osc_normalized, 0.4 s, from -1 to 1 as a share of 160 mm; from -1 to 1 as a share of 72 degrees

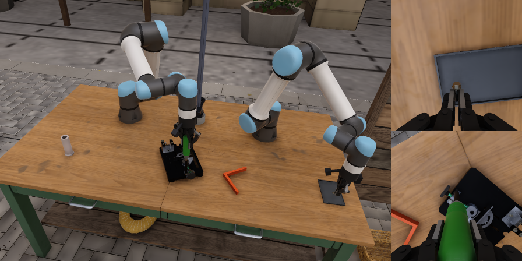R 508 34 227, 1 0 -100, -43 -90 0, 33. L 503 740 64, -2 -5 -100, -100 8 2, 4. Camera 1505 226 1048, -79 -12 -60, -18 98 3

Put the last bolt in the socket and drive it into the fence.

[-0.074, 0.201, 0.256, 0.060, -0.033, 0.000, 0.45, -0.059, -0.491, 0.050, -0.151, 0.060, -0.067, 1.00]
